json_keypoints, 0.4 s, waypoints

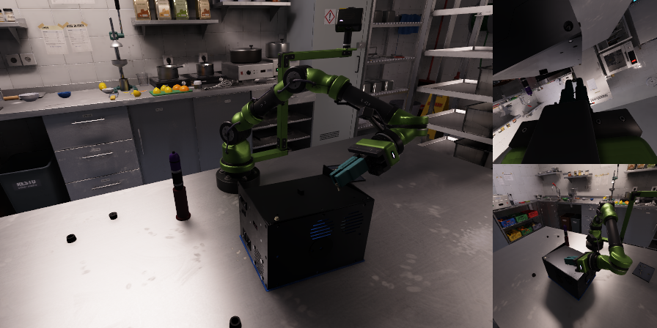R 481 40 233, -3 -92 -40, 96 -13 23, 8. Camera 886 -369 524, -83 38 -42, 43 90 -3
{"arm": {"points": [483.9, 149.9, 281.0, 466.9, 41.8, 229.9, 494.2, 38.1, 236.5]}}

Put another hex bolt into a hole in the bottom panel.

{"arm": {"points": [510.6, 102.7, 260.9, 487.2, -8.7, 221.6, 507.5, -11.3, 222.0]}}
